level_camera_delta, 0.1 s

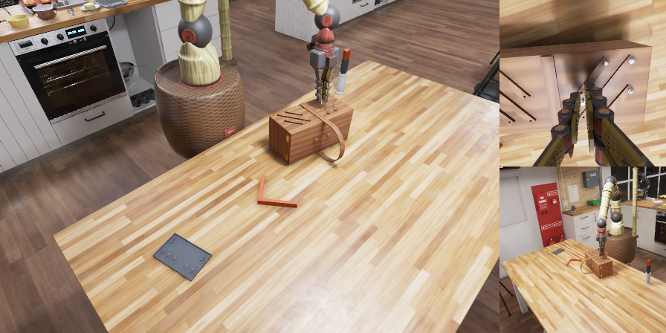R 254 630 1081, 3 100 -8, 87 1 49, 6. Base. Camera 1587, -2 67 74, 100 2 0

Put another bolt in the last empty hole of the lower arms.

R497502500500500500494
